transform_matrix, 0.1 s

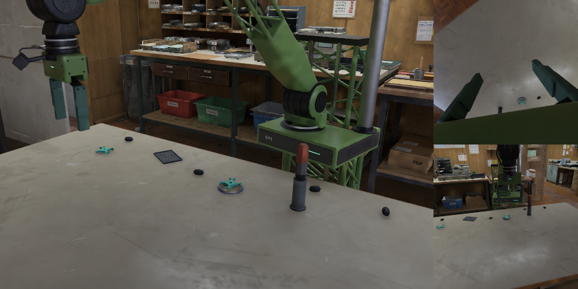R 989 42 349, 0 1 -100, 0 -100 -1, 104. Base. Camera 1322 855 599, -64 -68 -35, -73 68 0
matrix: 1.000 -0.004 0.003 0.989 -0.004 -1.000 0.008 0.042 0.003 -0.008 -1.000 0.349; gripper: 0.104
base: 0.000 0.000 0.000

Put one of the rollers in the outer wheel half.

matrix: 1.000 -0.003 0.003 0.989 -0.003 -1.000 0.009 0.042 0.003 -0.009 -1.000 0.349
base: 0.004 -0.022 0.046
